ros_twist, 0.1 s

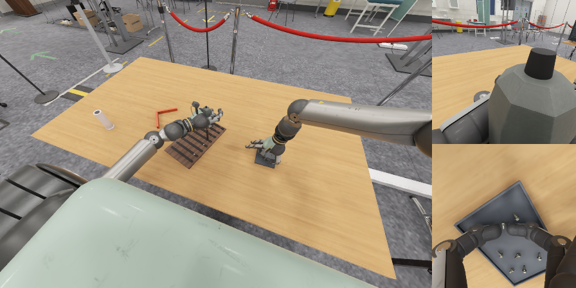R 535 -79 4, -9 10 -99, 46 89 5, 5, tips 0 -12 129, 23 103 129, 0 11 131, -23 102 129. L 605 185 173, 81 -59 -2, -59 -81 -1, 0, tips 0 -3 138, 23 33 50, 0 16 77, -23 33 49. Base. Head 20 55. Camera 122 26 635, 54 20 -82, 35 -94 0

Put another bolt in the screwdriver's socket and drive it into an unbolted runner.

right_twist: {linear: {x: 0.000, y: 0.000, z: 0.000}, angular: {x: 0.00, y: 0.00, z: 0.00}}
right_gripper: {position: 0.005}
right_thumb: {thumb_x: 0.000, thumb_y: 0.000, thumb_z: 0.000}
right_index: {index_x: 0.000, index_y: 0.000, index_z: 0.000}
right_middle: {middle_x: 0.000, middle_y: 0.000, middle_z: 0.000}
right_ring: {ring_x: 0.000, ring_y: 0.000, ring_z: 0.000}
left_twist: {linear: {x: 0.001, y: 0.001, z: 0.024}, angular: {x: 0.00, y: 0.00, z: 0.00}}
left_gripper: {position: 0.000}
left_thumb: {thumb_x: 0.000, thumb_y: 0.000, thumb_z: 0.000}
left_index: {index_x: 0.000, index_y: 0.000, index_z: 0.000}
left_middle: {middle_x: 0.000, middle_y: 0.000, middle_z: 0.000}
left_ring: {ring_x: 0.000, ring_y: 0.000, ring_z: 0.000}
cmd_vel: {linear: {x: 0.000, y: 0.000}, angular: {z: 0.00}}
head: {pan: 0.00, tilt: 0.00}
